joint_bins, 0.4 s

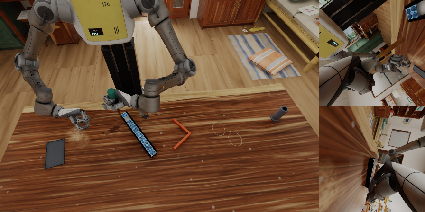R joints 2 47 -24 119 95 -43 -131, 510 -166 75, 76 49 -43, -54 84 1, 0, tips 19 45 122, 20 55 124, 7 48 72, -11 45 64. L joints 26 31 -26 113 117 -64 -149, 510 -29 249, 37 -93 -4, 93 37 3, 0, tips 22 -64 115, 21 -41 73, 6 -40 72, -10 -37 66. Torso joints 765. Base. Camera 954 203 869, -56 4 -83, 11 99 -2

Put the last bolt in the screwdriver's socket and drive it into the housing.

123 117 138 121 162 112 76 0 129 129 128 128 128 128 128 128 128 128 128 128 146 104 101 129 87 161 156 0 128 128 128 128 128 128 128 128 128 128 128 128 127 128 128 128
